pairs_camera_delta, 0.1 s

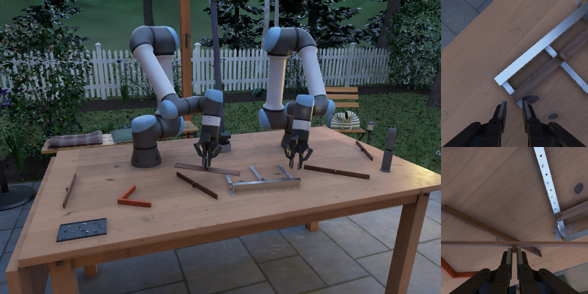R -58 61 1382, -11 99 0, 95 11 -29, 7. L 328 73 1441, -13 99 6, -87 -15 46, 26. Camera 612, 1 -95 -32

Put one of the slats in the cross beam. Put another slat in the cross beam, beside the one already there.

R: position x=+51 y=-4 z=+14 rotation rx=-6.5 ry=-7.1 rz=-1.0 grip=-7 | L: position x=+23 y=+0 z=+5 rotation rx=-2.2 ry=-21.1 rz=-6.2
